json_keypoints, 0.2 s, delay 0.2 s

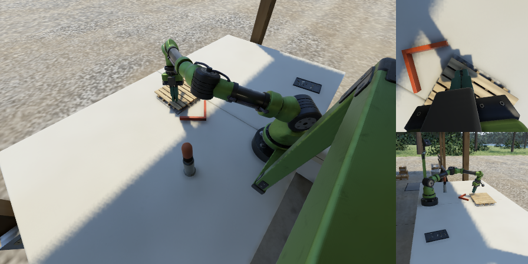R 494 103 818, -22 24 -95, 77 64 -1, 6. Camera 29 445 1297, 40 -44 -80, -74 -67 0
{"arm": {"points": [520.5, 74.3, 931.3, 484.3, 94.9, 818.0, 504.4, 111.7, 817.6]}}

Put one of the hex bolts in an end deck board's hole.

{"arm": {"points": [520.7, 75.3, 922.1, 487.0, 97.7, 808.7, 502.4, 110.7, 808.4]}}
